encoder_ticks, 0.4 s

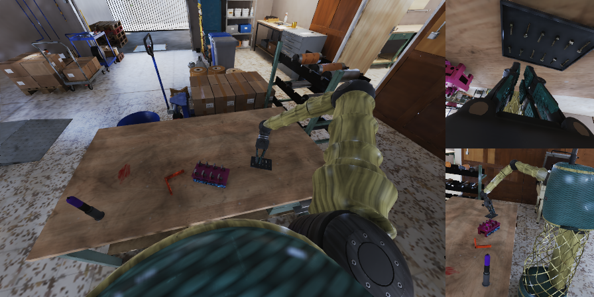R joints 105 59 26 84 -39 -70 -145, 571 -540 824, -46 41 -79, -67 -74 1, 11. Torso joints 768. Base. Head -27 47. Camera 121 -38 1616, 61 -31 -73, -45 -89 0
3248,2722,2341,2998,1601,1253,395,11,768,0,0,2048,1741,2582

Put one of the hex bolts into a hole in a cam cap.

3137,2673,2392,2865,1721,1115,315,11,768,0,0,2048,1741,2582
